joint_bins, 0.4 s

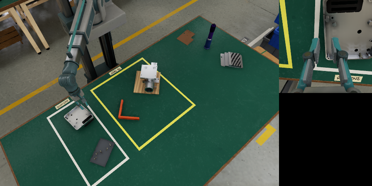R joints 43 84 73 73 9 -77 127, 531 -407 76, 19 3 -98, 14 -99 0, 23. Torso joints 635. Base. Camera 1283 -489 1185, -45 31 -84, 62 78 -5

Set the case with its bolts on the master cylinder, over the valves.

127 120 130 130 128 136 128 42 128 128 128 128
